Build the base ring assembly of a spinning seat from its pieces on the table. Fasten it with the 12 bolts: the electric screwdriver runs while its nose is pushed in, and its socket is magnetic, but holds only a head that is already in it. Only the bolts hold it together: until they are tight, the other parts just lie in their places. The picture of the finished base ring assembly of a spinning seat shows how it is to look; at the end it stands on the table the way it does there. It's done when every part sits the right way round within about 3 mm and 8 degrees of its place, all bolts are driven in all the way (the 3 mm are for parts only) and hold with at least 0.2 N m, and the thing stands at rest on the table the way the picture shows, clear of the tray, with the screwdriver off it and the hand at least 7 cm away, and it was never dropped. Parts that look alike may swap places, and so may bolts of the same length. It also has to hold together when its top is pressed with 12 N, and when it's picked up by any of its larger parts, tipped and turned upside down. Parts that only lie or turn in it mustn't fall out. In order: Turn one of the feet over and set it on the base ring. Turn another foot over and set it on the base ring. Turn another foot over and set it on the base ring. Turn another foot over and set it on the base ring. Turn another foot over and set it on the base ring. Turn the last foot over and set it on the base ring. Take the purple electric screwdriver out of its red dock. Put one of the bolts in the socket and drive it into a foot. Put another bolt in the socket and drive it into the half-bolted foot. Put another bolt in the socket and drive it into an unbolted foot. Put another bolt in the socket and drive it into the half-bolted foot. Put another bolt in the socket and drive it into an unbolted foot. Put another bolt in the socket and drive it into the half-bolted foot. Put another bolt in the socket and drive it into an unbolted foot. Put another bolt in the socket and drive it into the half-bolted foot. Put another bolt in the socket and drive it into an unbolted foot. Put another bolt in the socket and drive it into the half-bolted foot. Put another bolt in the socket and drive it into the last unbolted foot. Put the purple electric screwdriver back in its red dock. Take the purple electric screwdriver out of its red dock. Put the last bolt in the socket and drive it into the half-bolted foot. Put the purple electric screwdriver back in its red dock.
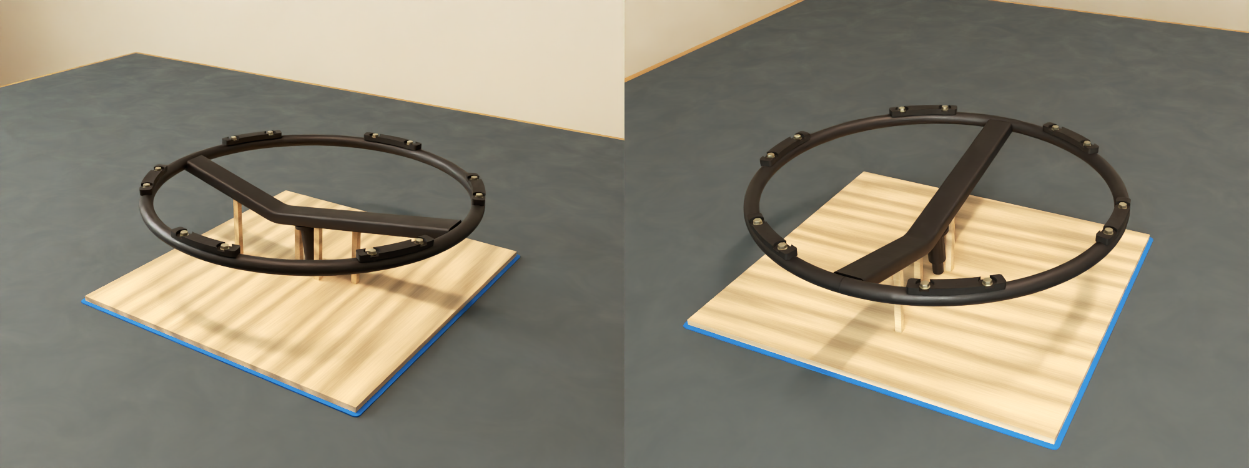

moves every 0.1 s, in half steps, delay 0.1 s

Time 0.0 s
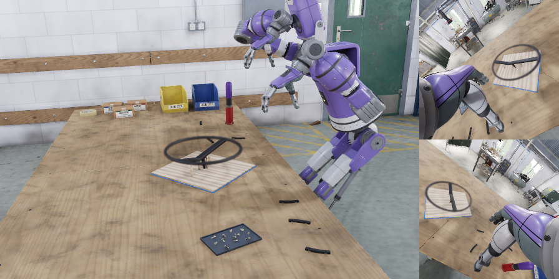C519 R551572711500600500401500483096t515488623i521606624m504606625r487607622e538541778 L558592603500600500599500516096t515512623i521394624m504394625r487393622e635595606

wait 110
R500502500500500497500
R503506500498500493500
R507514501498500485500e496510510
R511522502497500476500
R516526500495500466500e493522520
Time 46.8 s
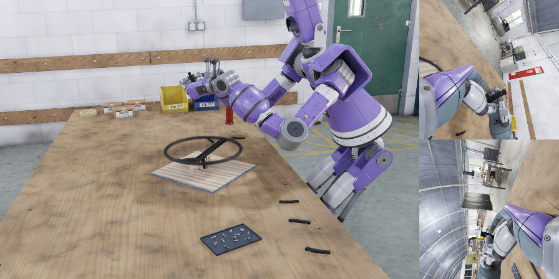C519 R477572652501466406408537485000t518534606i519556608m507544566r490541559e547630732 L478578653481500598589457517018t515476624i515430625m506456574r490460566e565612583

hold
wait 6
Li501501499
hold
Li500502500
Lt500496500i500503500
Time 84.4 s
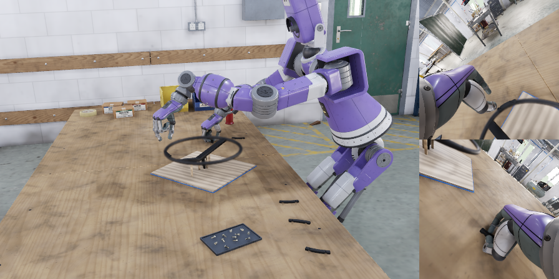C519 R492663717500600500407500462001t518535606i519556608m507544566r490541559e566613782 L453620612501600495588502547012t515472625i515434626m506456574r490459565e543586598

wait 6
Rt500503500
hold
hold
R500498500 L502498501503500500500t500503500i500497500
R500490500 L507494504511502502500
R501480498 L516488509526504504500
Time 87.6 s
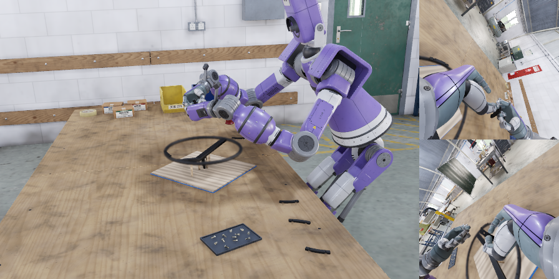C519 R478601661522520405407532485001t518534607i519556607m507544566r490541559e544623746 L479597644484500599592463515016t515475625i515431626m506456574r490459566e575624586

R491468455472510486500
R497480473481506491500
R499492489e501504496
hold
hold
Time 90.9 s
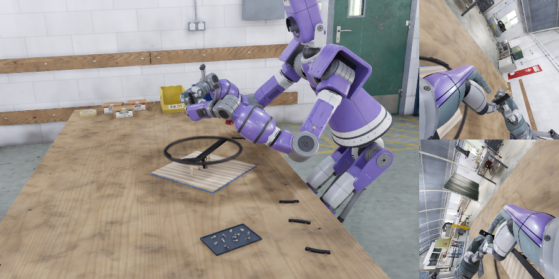C519 R477594653517500401409537484000t517535606i518556608m507544566r490541559e544625740 L479597644484500599592463515016t515475625i515431626m506456574r490459566e575625586

L496508520512498508500
Rt501503499 L494512532515498510500
L494512537518498510500
L495508533512498508500
L497502524506498505500
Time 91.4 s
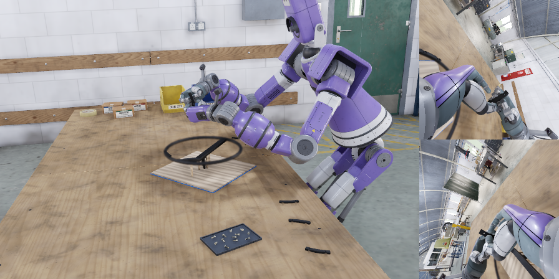C519 R477594653517500401409537484000t518535606i519556608m507544566r490541559e544625740 L478599650483488598594468512016t515475625i515431626m506456574r490459566e576631594

Rt501504498 L498500517
L499500513
hold
hold
hold
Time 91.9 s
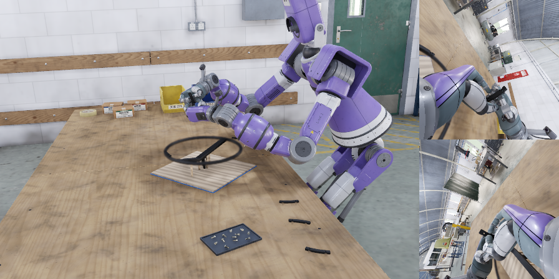C519 R477594653517500401409537484000t518535606i519556608m507544566r490541559e544625740 L478599654483486598594470512016t515475625i515431626m506456574r490459566e576632596

Li500499499
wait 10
Lt500497500
Lt500493500i500503501
hold
Lt500494499i500504500
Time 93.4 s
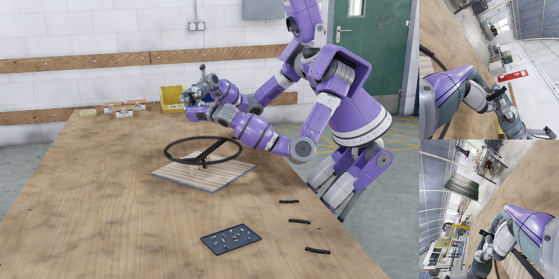C519 R477594653517500401409537484000t518535606i519556608m507544566r490541559e544625740 L478599654483486598594470512011t515470625i515432626m506456574r490459566e576631596

Lt500494500i500507500
hold
Lt500499500i501506500
Rt501503499 Lt500502500i501507500
Li501506500
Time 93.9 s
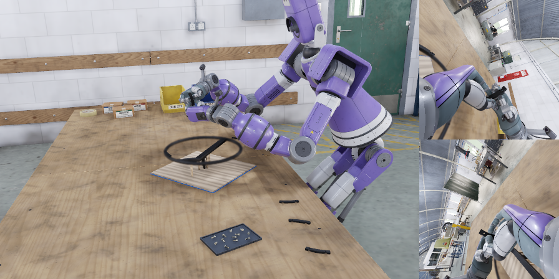C519 R477594653517500401409537484000t518535606i519556608m507544566r490541559e544625740 L478599654483486598594470512003t515467625i516441626m506456574r490459566e576632596

Li500506500
Lt500497499i500505499
Lt501492498i501506498m500500499r500500499
Rt501504498 Lm500500497r500500497
Li501506498
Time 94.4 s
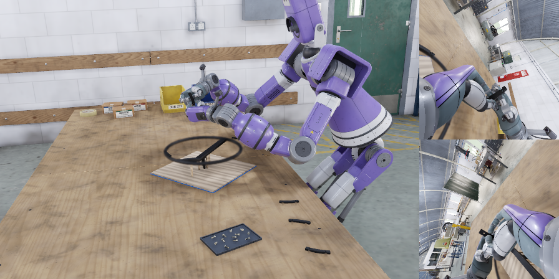C519 R477594653517500401409537484000t518535607i519556608m507544566r490541559e544625740 L478599654483486598594470512001t515467625i516445626m506456573r490459564e576631596

Lm500500497r500500497
Lm500500497r500500497
Lm500500497
Lr500499498
Rt500502499i500498499
Rt500501500i500499500 Lm500500499
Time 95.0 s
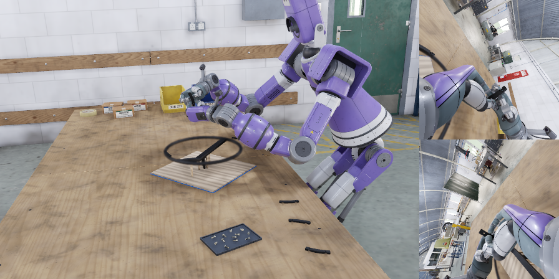C519 R477594653517500401409537484000t518535607i519556608m507544566r490541559e544625740 L478599654483486598594470512001t515467625i516445626m506456568r490459560e576632596

Rt500499500i500501500
Rt500498500i500502500
Rt500497500i500503500
Rt500497500i500503500
Rt500493501i499508500m500500502r500500502
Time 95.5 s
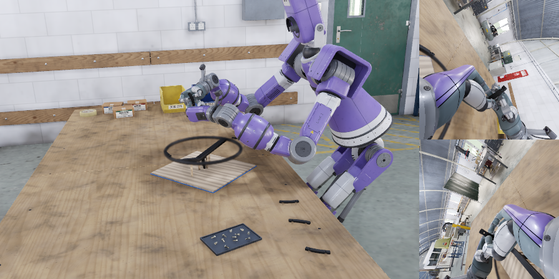C519 R477594653517500401409537484003t518533607i519558608m507544566r490541559e544625740 L478599654483486598594470512001t515467625i516445626m507456567r490458559e576632596

Rt500495500i499508500m500499505r500499504
Ri499506500m500500505r500499505
Rm499500505r500499504
hold
Rm500500502
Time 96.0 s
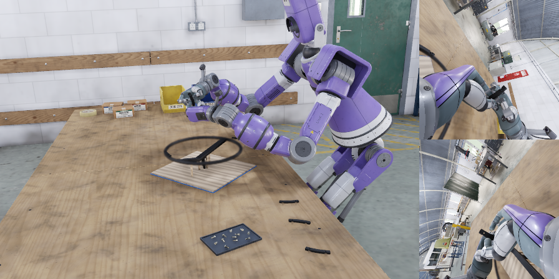C519 R477594653517500401409537484013t518528607i518566608m506544572r490540565e544625740 L478599654483486598594470512001t515467625i516445626m507456567r490458559e576631596

Rr500500501
Rm500500501
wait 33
R499500510 L501500493
R497500521 L502502480
R496498547504500501500 L507500461493504502500
R498496572512496505500 L515494447481510507500
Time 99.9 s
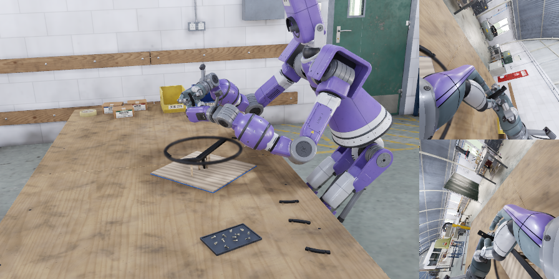C519 R476594655517500401409537484013t518527607i518567608m506544574r490540566e545625743 L478599651483486598594470512001t515467625i516445626m507456567r490458559e577631593

R504492586526490515500 L521482446466518515500
R512486583543484524500 L523472459452524522500
R519484578556480530500 L525466466445528523500
R523488574559478533500 L528468466442528524500
R526488573562476533500 L533472457441530525500
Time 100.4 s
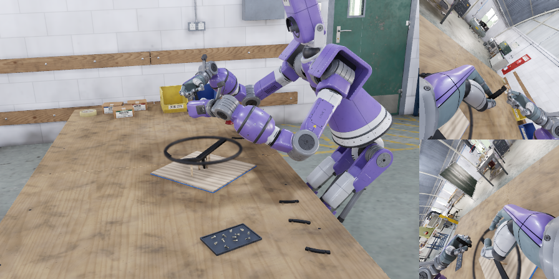C519 R479593676524536410405525484013t518527607i518567608m506544574r490540566e542612760 L484595640500522598599488502001t515466625i516445626m507456567r490458559e572618581

R530490569560476532500 L542478449442530524500
R531490567560478532500 L552484441443528522500
R531492567559478530500 L558492437443526522500
R531492570560478532500 L561500434443528522500
R531494570560476532500 L561510437443530522500t501493498
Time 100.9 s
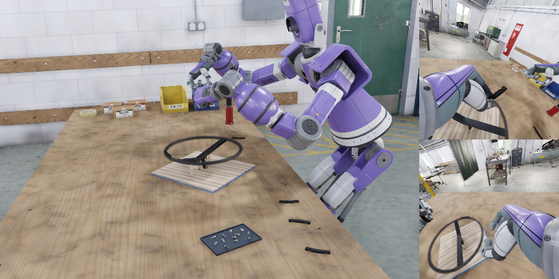C519 R487592696521582447404508474013t518527607i518567608m506544574r490540566e541597771 L497593624512569571598504480001t515466625i516445626m507456567r490458559e575604569

R531496567557478532500 L556528445445530523500
R533498566557478532500 L548548454442528524500
R529498555548482527500 L542568465442528524500
R519496538535486518500 L535580475443528522500
R511496523520492510500 L530588481446528522500
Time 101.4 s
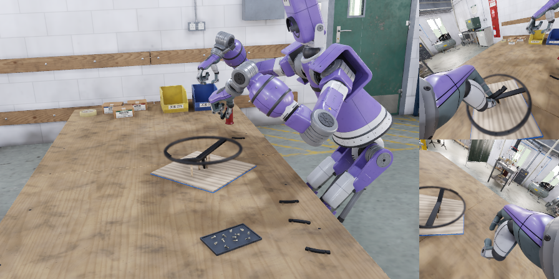C519 R493592713503600491408499460013t518527607i518567608m506544574r490540566e545590778 L509603611508595531589507456001t515466624i516445626m507456567r490458559e583600562

L524584484452524519500
L518578489464518514500
L510570495481510507500
L503560500492504503500
L500544500
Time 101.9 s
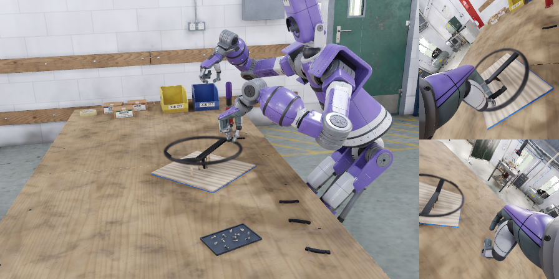C519 R495592716499600500410499457013t518527607i518567608m506544574r490540566e546588780 L514625606496600494579499438001t515466624i516445626m507456567r490458559e595604560

L501524498t500494499
L501510498
L500502500
hold
hold
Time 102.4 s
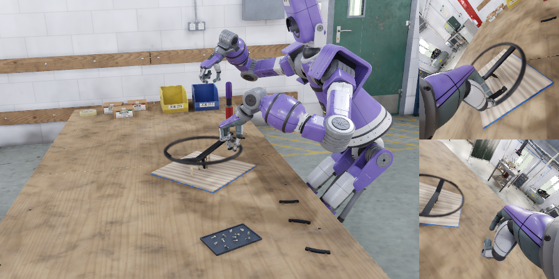C519 R495592716499600500410499457013t518527607i518567608m506544574r490540566e546588779 L514630606495600493579500438001t515466625i516445626m507456567r490458559e596605560

hold
hold
hold
hold
Lt501493498
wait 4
L500502500501500498500
L501508498504500498500
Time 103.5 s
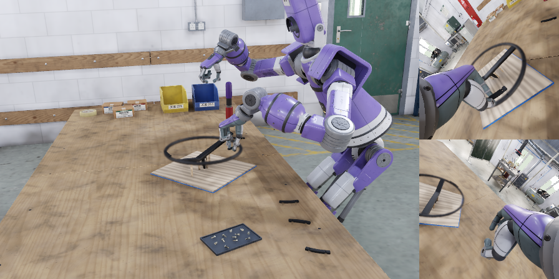C519 R495592716499600500410499457013t518527607i518567608m506544574r490540566e546588779 L514630606495600493579500438001t515466625i516445626m507456567r490458559e596605560

L503516497504498498500
L501524496507498498500
L500526497508498497500
L498520499508500497500
L499512502505500497500
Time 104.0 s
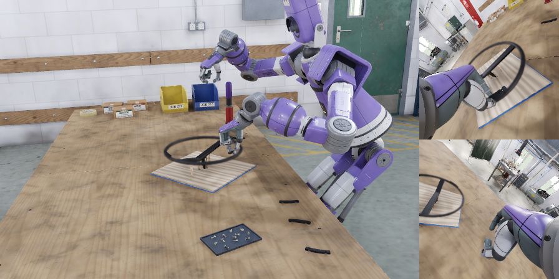C519 R495592716499600500410499457013t518527607i518567608m506544574r490540566e546588779 L514635606498600499579501439001t515466625i516445626m507456567r490458559e598606560

L499506502
hold
L500500500
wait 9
L500502500
L498504499
L498506499e503494497
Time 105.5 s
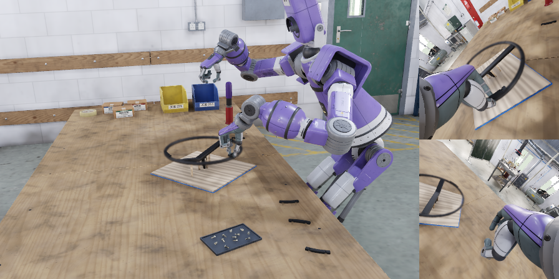C519 R495592716499600500410499457013t518527607i518567608m506544574r490540566e546588779 L514636606499600501579501439001t515466625i516445626m507456567r490458559e598607560

L500506500
hold
hold
L499502502
hold
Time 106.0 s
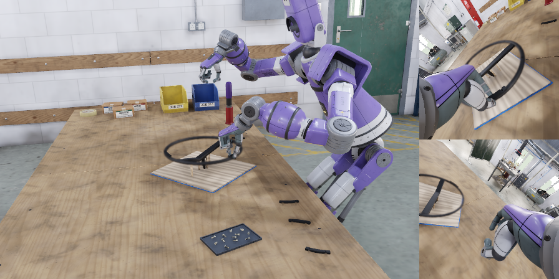C519 R495592716499600500410499457013t518527607i518567608m506544574r490540566e546588780 L514637606499600501579501439001t515466625i516445626m507456567r490458559e598606560

hold
L500500500
hold
hold
hold
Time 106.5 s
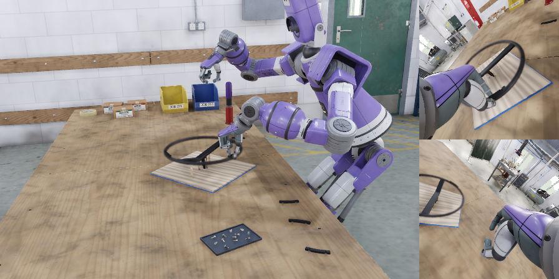C519 R495592716499600500410499457013t518527607i518567608m506544574r490540566e546588780 L514637606499600501579501439001t515466625i516445626m507456567r490458559e598606560

Lt500497499i500503499
Lt499500500i500501500
Lt500501500i500499500
Lt500502500i500498500
Li500497500
Lt500503500
Lt501506500i499491500m500500502r500501502
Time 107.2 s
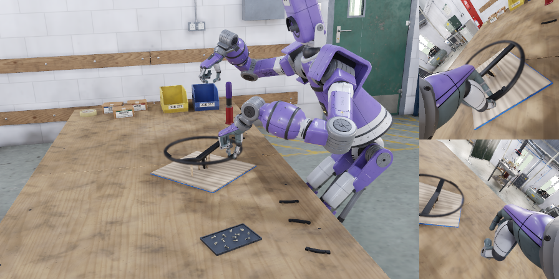C519 R495592716499600500410499457013t518527607i518567608m506544574r490540566e546588780 L514637606499600501579501439004t515469625i516442626m507456567r490458559e598606560

Lt501504499i499492499m500500505r500501504
Lt500501499i499494499m500500505r500501505
Lt500499500m500501503
Lm500500502r500500503
hold
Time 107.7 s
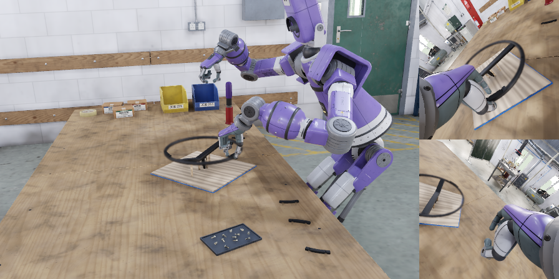C519 R495592716499600500410499457013t518527607i518567608m506544574r490540566e546588780 L514637606499600501579501439011t515472625i515434625m507457573r490460565e598606560

Lm500500501
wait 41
R499498502t500501500i500499500 L500498500
R495488503497496500500 L501488498
R489474506493494499500 L501476498
R477452514486488498500 L501462498
R469434520480480498500 L502454501
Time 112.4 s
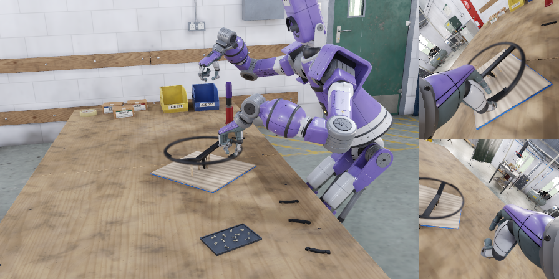C519 R492587717500600495412498453011t518528606i518566608m506544574r490540566e546587779 L514633606499600501579501439011t515472625i515434625m507457574r490460566e597605560

R474422530476470500500 L500442503
R494428534477460501500 L499438504
R531462538485448505500 L500450503
R560504534495442509500 L502468501
R563550526503450508500 L503486500
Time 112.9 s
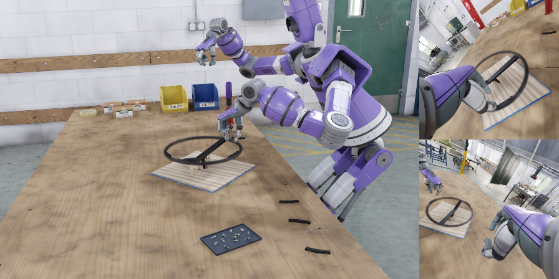C519 R495575725503598481436487424011t518528606i518566608m506544574r490540566e548585782 L514620606499600501579501439011t515472625i515434625m507457574r490460566e593601559

R545580513506462505500
R533598502509470502500
R528600498509474502500 L500500500
R528600498510478504500
R527598500509478502500
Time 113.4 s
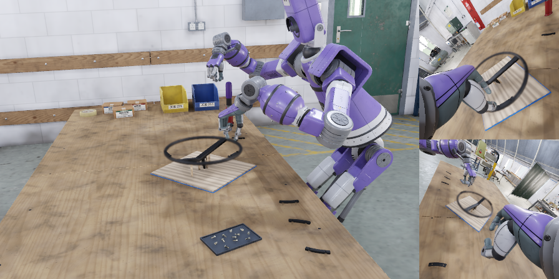C519 R504598727503599488460490409011t518528606i518566608m506544574r490540566e560595788 L515619606499600501579501439011t515472625i515434625m507457574r490460566e593601559

R528602498509478502500
R529606494509478502500
R529602494509478505500
R527598494507478504500
R527596494507478504500
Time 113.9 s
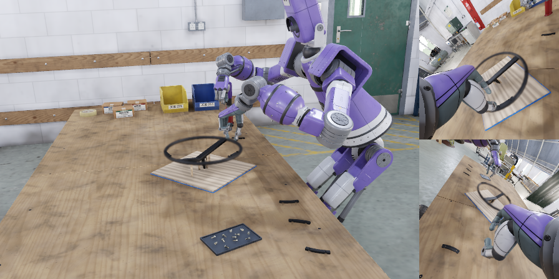C519 R512624726501600496479496402011t518528606i518566608m506544574r490540566e570602790 L515619606499600501579501439011t515472625i515434625m507457574r490460566e593601559

R524598494509480502500
R518598495506486502500
R510584495503492503500
R506560500
R503536500
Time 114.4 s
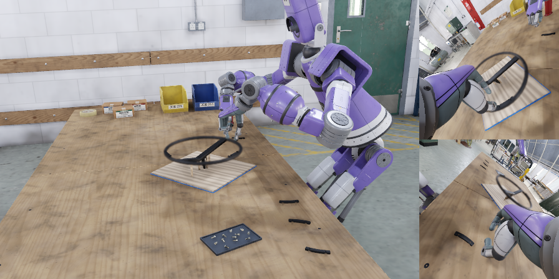C519 R516646725499600500490500400011t518528606i518566608m506544574r490540566e576609788 L515619606499600501579501439011t515472625i515434625m507457574r490460566e593601559

R502516501
hold
hold
hold
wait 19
R506506500i500499500
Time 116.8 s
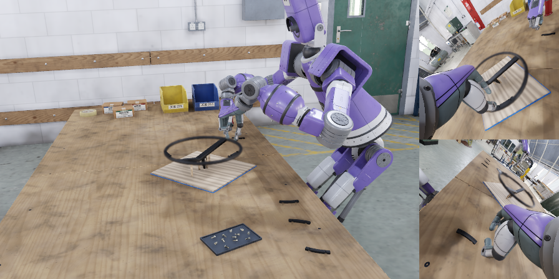C519 R516648725499600500490500400011t518528606i518566608m506544574r490540566e576610788 L515619606499600501579501439011t515472625i515434625m507457574r490460566e593601559

R515514498t500503499i500497499m500500498r500500498
R534526498i500497499m500500497r500500497
R554540497500500497500i500497499m500500497r500500497
R554548497t500499501i500501501m500500502r500500502 L500500500
R538550496i500501501m500500502
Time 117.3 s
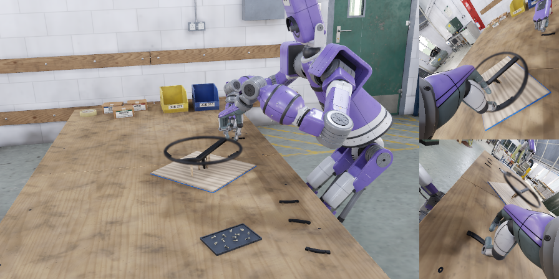C519 R525656724500600500490500400007t518531606i518563607m506544572r490540564e584609791 L515619606499600501579501439011t515472625i515434625m507457574r490460566e593601559

R517540499m500500502
R506530500m500500501
R502516501
R500506500
hold
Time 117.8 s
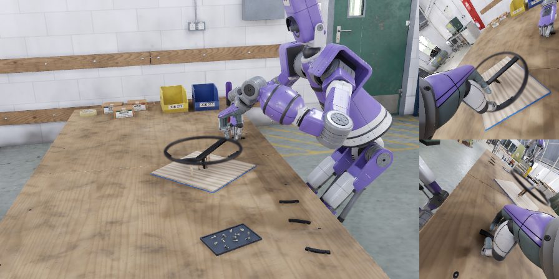C519 R527663724501600500490500400009t518530607i518564608m506544574r490540566e587611790 L515619606499600501579501439011t515472625i515434625m507457574r490460566e593601559

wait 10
R500502500
R498504499
R498504499
hold
R500504500
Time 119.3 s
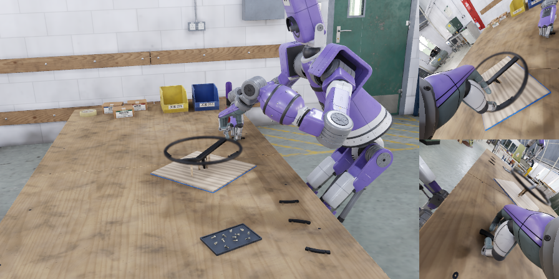C519 R527663724500600500490500400009t518530607i518564608m506544574r490540566e586612790 L515619606499600501579501439011t515472625i515434625m507457574r490460566e593601559

hold
R500504500
R500500500
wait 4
Ri499500500
Rt500504500i500497500
Rt500505500i501495500
R502500501
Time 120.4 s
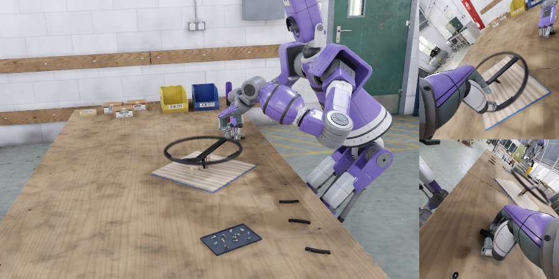C519 R527663724501600500490500400007t518531607i518563608m506544574r490540566e586612790 L515619606499600501579501439011t515472625i515434625m507457574r490460566e593601559

Rt500503500i501495500
Ri500495500
Ri500495500
Rt500498499i500499499
Rt500501498i500498498m500500498r500500498
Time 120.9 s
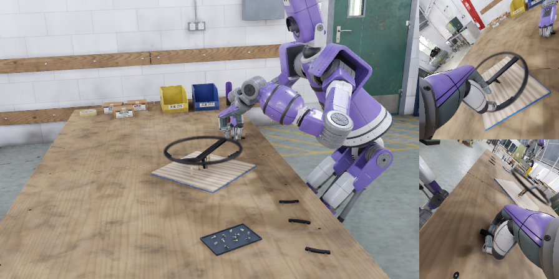C519 R527663724501600500490500400001t518534607i518557608m506544574r490540566e587612790 L515619606499600501579501439011t515472625i515434625m507457574r490460566e593601559

Rm500500497r500500497
Rt500503498i500497499m500500497
Rt500503499m500500497r500500497
Rm500500497r500500497
Rm500500497
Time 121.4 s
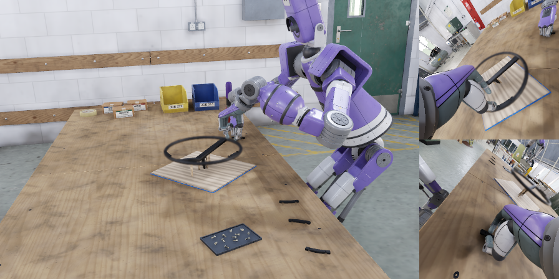C519 R527663724500600500490500400001t518534606i519556608m506544570r490540562e587612790 L515619606499600501579501439011t515472625i515434625m507457574r490460566e593601559

Rm500500497r500501498
hold
Rr500501499
Rr500501499
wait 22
R500498500 L499494502503498500500t500504500i500497500
R500490500 L496484505508494497500
